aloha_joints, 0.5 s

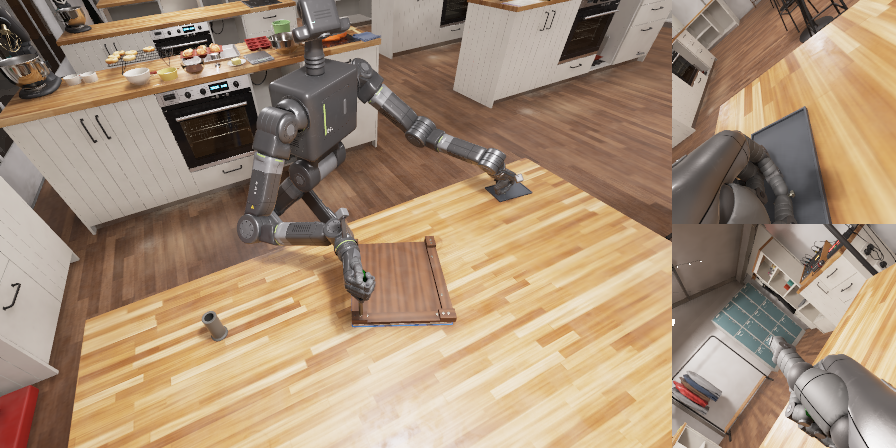R joints 2 36 -1 113 142 52 -23, 525 -452 221, 100 3 -2, 3 -100 2, 0, tips 65 95 80, 22 41 71, 5 41 71, -11 38 70, -29 44 74. L joints 51 14 -31 51 -8 -86 82, 629 326 4, 2 5 -100, -38 -92 -5, 0, tips 18 -40 105, 19 -54 107, 7 -45 65, -10 -42 58, -22 -41 52. Torso joints 283. Base. Camera 724 -846 850, -46 56 -69, 81 58 -7
[0.888, 0.237, -0.536, 0.898, -0.148, -1.507, 1.439, 0.00, 0.018, -0.040, 0.105, 0.019, -0.054, 0.107, 0.007, -0.045, 0.065, -0.010, -0.042, 0.058, -0.022, -0.041, 0.052, 0.031, 0.634, -0.021, 1.975, 2.482, 0.913, -0.410, 0.00, 0.065, 0.095, 0.080, 0.022, 0.041, 0.071, 0.005, 0.041, 0.071, -0.011, 0.038, 0.070, -0.029, 0.044, 0.074, 0.283, 0.000, 0.000, 0.000]

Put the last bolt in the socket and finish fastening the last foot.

[0.895, 0.250, -0.526, 0.956, -0.143, -1.560, 1.414, 0.00, 0.019, -0.045, 0.103, 0.020, -0.048, 0.104, 0.007, -0.045, 0.064, -0.010, -0.043, 0.057, -0.021, -0.041, 0.052, 0.032, 0.637, -0.021, 1.977, 2.490, 0.918, -0.417, 0.00, 0.064, 0.096, 0.080, 0.022, 0.042, 0.067, 0.006, 0.043, 0.068, -0.011, 0.039, 0.067, -0.029, 0.044, 0.072, 0.283, 0.000, 0.000, 0.000]
